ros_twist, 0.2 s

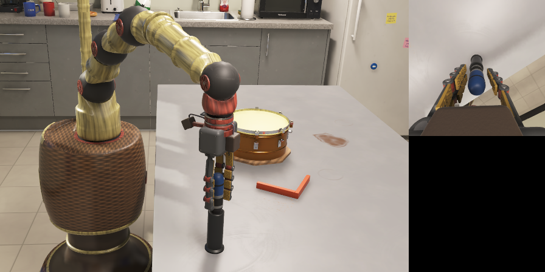R 389 -687 148, 1 -1 -100, -57 -82 0, 50. Base. Camera 264 -1623 694, 9 92 -39, 100 -8 3

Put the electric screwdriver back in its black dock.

twist: {linear: {x: 0.002, y: -0.002, z: 0.001}, angular: {x: 0.00, y: 0.00, z: 0.00}}
gripper: {position: 0.060}
cmd_vel: {linear: {x: 0.000, y: 0.000}, angular: {z: 0.00}}
